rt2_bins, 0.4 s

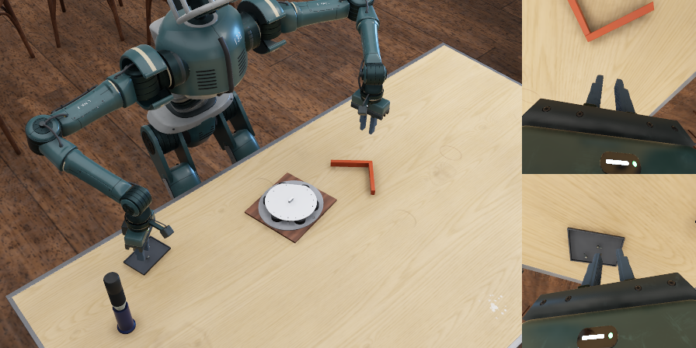R 337 -458 60, -6 -5 -100, 63 -77 0, 26. L 409 340 98, 0 0 -100, -98 -20 0, 22. Base. Camera 1393 -872 1432, -55 44 -71, 64 77 -2

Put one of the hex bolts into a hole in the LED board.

0 123 137 133 128 127 207 195 128 128 128 128 128 128 204 128 128 128
